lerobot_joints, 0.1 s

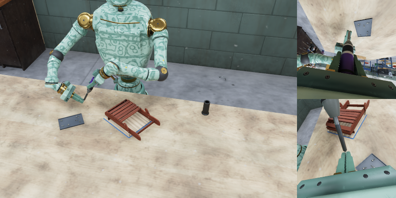R joints 41 41 -39 86 127 -89 130, 480 -162 100, -7 80 -60, 100 8 0, 2. L joints 64 16 -58 100 95 -79 4, 473 -89 234, 7 -74 -67, 100 8 1, 32. Torso joints 314. Base. Camera 1659 533 1214, -74 -17 -65, -22 98 0
{"right_j1.pos": 40.6, "right_j2.pos": 40.6, "right_j3.pos": -38.9, "right_j4.pos": 85.6, "right_j5.pos": 127.4, "right_j6.pos": -88.8, "right_j7.pos": 129.9, "right_grip.pos": 2, "left_j1.pos": 63.7, "left_j2.pos": 16.5, "left_j3.pos": -57.8, "left_j4.pos": 99.9, "left_j5.pos": 95.2, "left_j6.pos": -78.8, "left_j7.pos": 4.4, "left_grip.pos": 29, "t1.pos": 313.9, "forward.pos": 0.0, "left.pos": 0.0, "turn_left.pos": 0.0}

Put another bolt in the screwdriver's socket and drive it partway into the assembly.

{"right_j1.pos": 40.7, "right_j2.pos": 40.6, "right_j3.pos": -39.0, "right_j4.pos": 85.8, "right_j5.pos": 127.6, "right_j6.pos": -88.8, "right_j7.pos": 130.0, "right_grip.pos": 0, "left_j1.pos": 63.7, "left_j2.pos": 16.5, "left_j3.pos": -57.8, "left_j4.pos": 100.1, "left_j5.pos": 94.8, "left_j6.pos": -78.7, "left_j7.pos": 4.5, "left_grip.pos": 0, "t1.pos": 314.0, "forward.pos": 0.0, "left.pos": 0.0, "turn_left.pos": 0.0}
